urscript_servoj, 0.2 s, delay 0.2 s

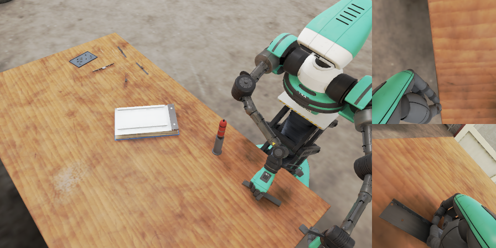R joints 91 -1 -103 76 42 -66 81, 548 150 -4, 4 -2 -100, 98 20 3, 0, tips 18 40 106, 20 52 108, 6 43 66, -10 41 58, -21 40 53. L joints 83 42 -64 39 80 -104 28, 539 387 48, -70 -44 -56, -47 -30 83, 0, tips 15 -41 124, 16 -53 125, 6 -44 70, -10 -41 62, -21 -40 57. Torso joints 181. Base. Camera 1242 368 1115, -47 -48 -74, -75 65 6
servoj([1.5940, -0.0220, -1.7933, 1.3250, 0.7403, -1.1559, 1.4155]) # right
rq_move(255) # right
set_thumb([0.018, 0.040, 0.106]) # right
set_index([0.020, 0.052, 0.108]) # right
set_middle([0.006, 0.043, 0.066]) # right
set_ring([-0.010, 0.041, 0.058]) # right
set_little([-0.021, 0.040, 0.053]) # right
servoj([1.4431, 0.7316, -1.1087, 0.6867, 1.3896, -1.8220, 0.4849]) # left
rq_move(255) # left
set_thumb([0.015, -0.041, 0.124]) # left
set_index([0.016, -0.053, 0.125]) # left
set_middle([0.006, -0.044, 0.070]) # left
set_ring([-0.010, -0.041, 0.062]) # left
set_little([-0.021, -0.040, 0.057]) # left
set_torso([0.181])
set_base([0.000, 0.000, 0.0000])

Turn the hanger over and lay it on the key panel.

servoj([1.6110, -0.0106, -1.7762, 1.3478, 0.7543, -1.1753, 1.4051]) # right
set_thumb([0.018, 0.042, 0.104]) # right
set_index([0.020, 0.049, 0.106]) # right
set_middle([0.006, 0.044, 0.065]) # right
set_ring([-0.011, 0.042, 0.057]) # right
set_little([-0.020, 0.040, 0.053]) # right
servoj([1.4422, 0.7335, -1.1081, 0.6908, 1.3902, -1.8220, 0.4870]) # left
set_thumb([0.016, -0.042, 0.123]) # left
set_index([0.016, -0.051, 0.124]) # left
set_base([0.000, 0.000, 0.0002])
